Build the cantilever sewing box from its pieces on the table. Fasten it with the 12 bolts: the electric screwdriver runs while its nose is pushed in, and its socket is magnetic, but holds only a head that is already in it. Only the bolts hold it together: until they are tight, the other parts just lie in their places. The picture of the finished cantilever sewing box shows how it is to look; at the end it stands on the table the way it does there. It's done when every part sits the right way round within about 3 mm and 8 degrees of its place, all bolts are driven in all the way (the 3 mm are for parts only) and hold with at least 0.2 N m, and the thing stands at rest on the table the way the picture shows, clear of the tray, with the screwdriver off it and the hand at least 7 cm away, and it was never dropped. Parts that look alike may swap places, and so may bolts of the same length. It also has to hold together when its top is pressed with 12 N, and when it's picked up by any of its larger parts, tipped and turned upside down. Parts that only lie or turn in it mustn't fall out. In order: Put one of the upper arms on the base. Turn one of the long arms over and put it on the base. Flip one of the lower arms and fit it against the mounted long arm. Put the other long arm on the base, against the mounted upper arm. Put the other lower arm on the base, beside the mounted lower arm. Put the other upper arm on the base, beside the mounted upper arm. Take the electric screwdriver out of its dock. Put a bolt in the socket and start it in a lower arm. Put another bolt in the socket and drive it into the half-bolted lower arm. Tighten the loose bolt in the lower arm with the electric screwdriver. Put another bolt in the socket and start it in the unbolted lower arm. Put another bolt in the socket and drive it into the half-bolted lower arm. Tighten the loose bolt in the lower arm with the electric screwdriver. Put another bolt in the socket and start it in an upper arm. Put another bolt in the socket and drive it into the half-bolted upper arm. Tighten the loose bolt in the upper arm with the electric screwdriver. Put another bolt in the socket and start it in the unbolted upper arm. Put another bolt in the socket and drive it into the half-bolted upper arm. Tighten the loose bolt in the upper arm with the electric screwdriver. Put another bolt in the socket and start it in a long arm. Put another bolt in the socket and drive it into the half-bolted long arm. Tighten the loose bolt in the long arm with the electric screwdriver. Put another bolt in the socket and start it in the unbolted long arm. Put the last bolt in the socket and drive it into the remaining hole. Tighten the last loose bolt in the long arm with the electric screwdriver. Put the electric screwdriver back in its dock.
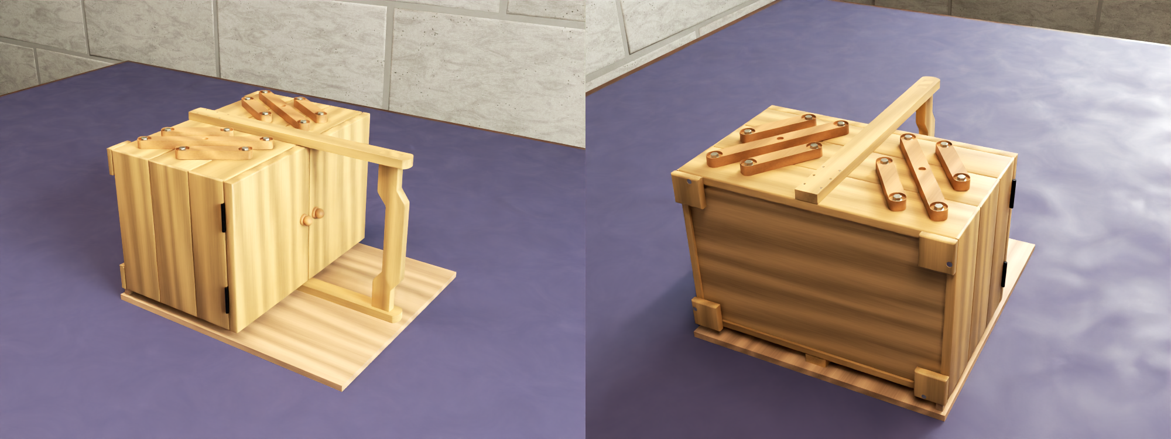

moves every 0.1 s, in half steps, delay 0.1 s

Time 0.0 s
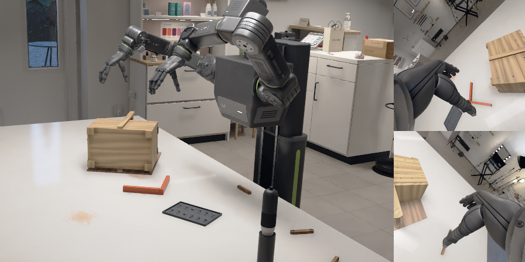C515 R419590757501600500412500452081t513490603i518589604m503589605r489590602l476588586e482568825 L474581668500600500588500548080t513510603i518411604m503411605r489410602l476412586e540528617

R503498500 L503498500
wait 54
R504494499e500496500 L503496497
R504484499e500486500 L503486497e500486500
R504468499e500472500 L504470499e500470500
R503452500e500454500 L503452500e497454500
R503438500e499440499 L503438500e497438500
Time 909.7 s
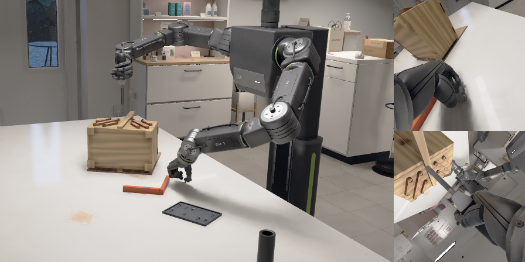C515 R424578713447517417585521451000t513541601i517546604m504530599r489539603l477539590e482544808 L493658657516598515571500429003t515472590i515450592m505463562r491466555l482467550e561588598

L503508500
L503506500
L504504499
L504504499
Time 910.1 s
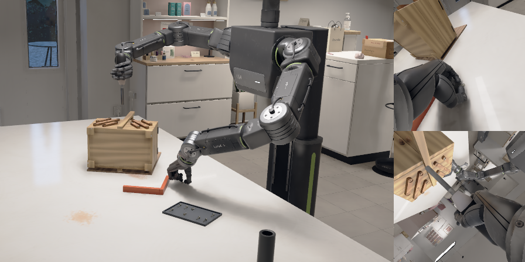C515 R424578713447517417585521451000t513541601i517546604m504530599r489539603l476540591e482544808 L493659658516597516571500429003t515472590i515450592m505463562r491466555l482467550e561589599

hold
L503502500
L503502500
L503502500
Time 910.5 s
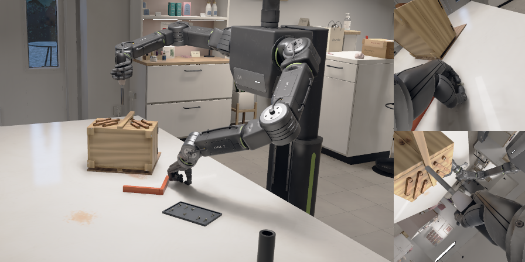C515 R424578713447517417585521451000t513541601i517546604m504530599r489539603l476540591e482544808 L493660657516597515571500429003t515472590i515450592m505463562r491466555l482467550e561589599

L503498500
hold
Lt500500501
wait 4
L501502499
L501504499
Lt500498499i500502499
L503504500t500496498i501504498m500500498r500500499l500500499
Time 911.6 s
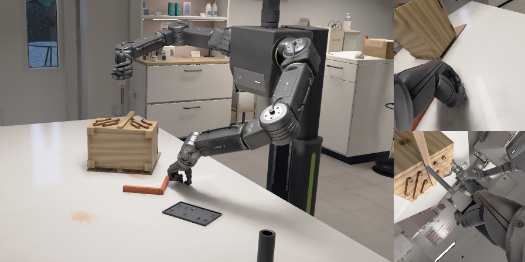C515 R425578713447517417585521451000t513541601i517546604m504530599r489539603l476540591e482544808 L493660657516597515571500429003t515472590i515450592m505463562r491466555l482467550e561589599

Lt500494497i501506497m500500497r500500497l500500498
Lt500495498l501500498
Li500503499m500500497l501500498
Lt500498500r500500498l501500498
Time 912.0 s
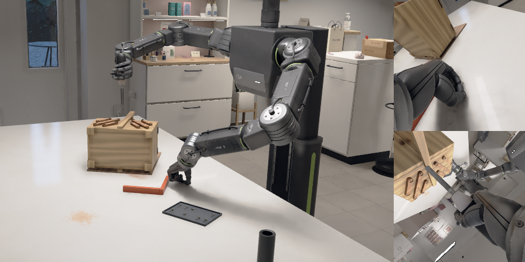C515 R424579713448518417585521451000t513541601i517546604m504530599r489539603l476540591e482544808 L493661657516597515571499429000t515467588i516455589m505463560r491466552l482467548e561590599

Li500502500m500500497r500500498l500500498
Lt500497500i500503500r500500498l500500498
Lm500500497r500500498l500500498
Lt500496499r500499498
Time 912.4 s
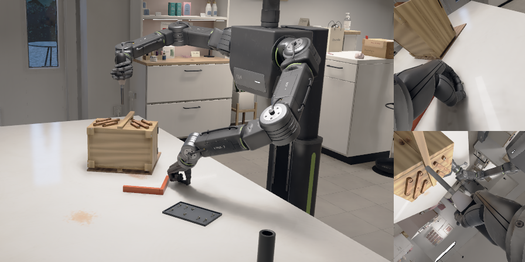C515 R424578713447517417585521451000t513541601i517546604m504530599r489539603l476540591e482544808 L493660657516597515571500429000t515467589i516455590m505463556r492466550l482467546e561590599

Li501504499m500500498r500499498l500499498
Li501504498m500499498r500499498
hold
Lr500499499l500499499
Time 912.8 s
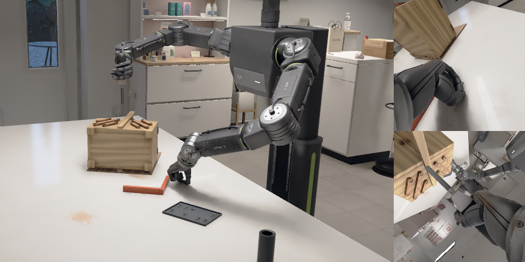C515 R424578713447517417585521451000t513541601i517546604m504530599r489539603l476540591e482544808 L493660657516597515571500429000t515466589i516455590m505463554r492465548l482466544e561590599

hold
L503500500
L503496500
L503490500
L503486500
L501482499
